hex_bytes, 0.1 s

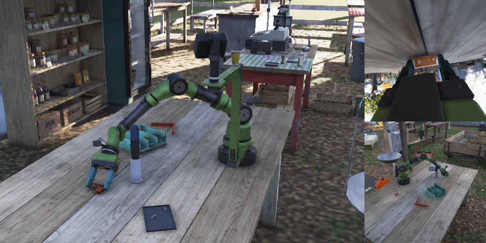R -311 751 1428, -24 67 -70, 94 0 -33, 64. Camera 771, 0 33 94, 100 -1 0

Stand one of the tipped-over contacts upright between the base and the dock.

800800800800800800BDF
